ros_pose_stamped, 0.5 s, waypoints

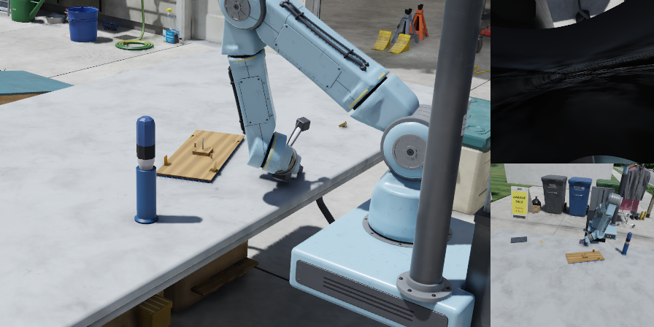R 412 -158 13, 14 -85 -50, 99 16 0, 17. Base. Camera -468 1252 680, 55 -75 -37, -80 -60 4
pose: {position: {x: 0.4123, y: -0.1580, z: 0.0132}, orientation: {x: 0.562, y: 0.660, z: -0.323, w: 0.379}}
gripper: {position: 0.0173}
base: {forward: 0.0000, left: 0.0000, turn_left: 0.000}

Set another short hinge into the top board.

pose: {position: {x: 0.4212, y: -0.1582, z: 0.0541}, orientation: {x: 0.596, y: 0.652, z: -0.315, w: 0.346}}
gripper: {position: 0.0114}
